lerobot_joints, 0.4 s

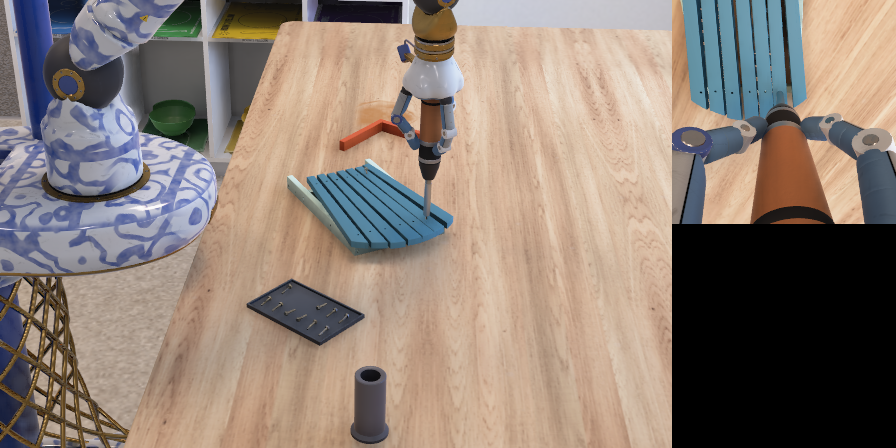R joints 8 39 31 90 -18 55 26, 555 135 174, 1 8 -100, 100 1 1, 29, tips 0 -23 146, 20 12 145, -17 10 145. Torso joints 527. Base. Camera 536 -1465 903, -7 87 -48, 100 8 0
{"j1.pos": 7.9, "j2.pos": 38.7, "j3.pos": 30.6, "j4.pos": 90.3, "j5.pos": -18.0, "j6.pos": 54.6, "j7.pos": 26.4, "grip.pos": 20, "thumb_x.pos": 0.0, "thumb_y.pos": -23.5, "thumb_z.pos": 146.1, "index_x.pos": 19.9, "index_y.pos": 11.8, "index_z.pos": 145.5, "middle_x.pos": -17.4, "middle_y.pos": 10.5, "middle_z.pos": 144.8, "t1.pos": 527.1, "forward.pos": 0.0, "left.pos": 0.0, "turn_left.pos": 0.0}

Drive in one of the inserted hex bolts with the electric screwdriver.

{"j1.pos": 7.6, "j2.pos": 40.1, "j3.pos": 30.1, "j4.pos": 90.8, "j5.pos": -18.5, "j6.pos": 52.7, "j7.pos": 26.8, "grip.pos": 10, "thumb_x.pos": 0.0, "thumb_y.pos": 0.3, "thumb_z.pos": 134.3, "index_x.pos": -7.1, "index_y.pos": -3.8, "index_z.pos": 128.4, "middle_x.pos": 7.3, "middle_y.pos": -4.0, "middle_z.pos": 128.4, "t1.pos": 525.9, "forward.pos": 0.0, "left.pos": 0.0, "turn_left.pos": 0.0}
